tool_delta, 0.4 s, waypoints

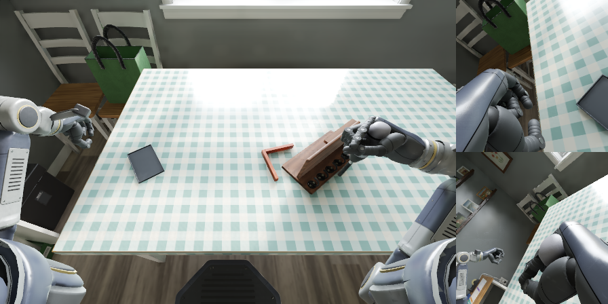R 238 294 249, -98 7 -21, -21 -1 98, 0, tips 11 27 123, 21 28 114, 7 38 73, -10 38 73, -22 37 72. L -423 444 379, 0 100 0, 26 0 -97, 7, tips 17 -31 106, 18 -63 108, 7 -44 74, -10 -40 66, -22 -39 60. Base. Head 0 53. Camera 597, 0 80 60, 100 0 0

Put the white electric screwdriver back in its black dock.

R513495497500500500500t518522492i502489491m500501495r500502493l501503488 L500500500500500500499t500500501i500501500m499500500r500500499l500500499
